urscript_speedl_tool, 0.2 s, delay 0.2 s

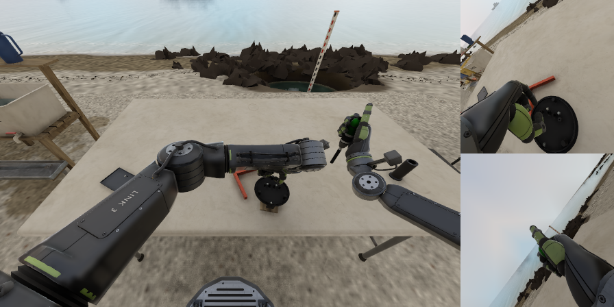R 341 289 448, -54 -20 81, 84 -22 51, 0, tips 68 94 80, 22 47 83, 6 36 71, -12 35 71, -28 43 74. L 147 482 352, 3 100 -6, 56 -7 -82, 7, tips 18 -31 106, 18 -63 108, 7 -43 74, -10 -40 66, -22 -38 59. Base. Head 0 45. Camera 591, 0 71 71, 100 0 0

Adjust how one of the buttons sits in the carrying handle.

speedl(in_tool([0.000, 0.000, 0.000, 0.00, 0.00, 0.00]), a=5) # right
rq_move(255) # right
set_thumb([0.000, 0.000, 0.000]) # right
set_index([0.000, 0.000, 0.000]) # right
set_middle([0.000, 0.000, 0.000]) # right
set_ring([0.000, 0.000, 0.000]) # right
set_little([0.000, 0.000, 0.000]) # right
speedl(in_tool([-0.002, -0.005, 0.053, 0.00, 0.00, 0.00]), a=5) # left
rq_move(235) # left
set_thumb([0.000, 0.000, 0.000]) # left
set_index([0.000, 0.000, 0.000]) # left
set_middle([0.000, 0.000, 0.000]) # left
set_ring([0.000, 0.000, 0.000]) # left
set_little([0.000, 0.000, 0.000]) # left
set_base([0.000, 0.000, 0.00])
set_head([0.00, 0.00])
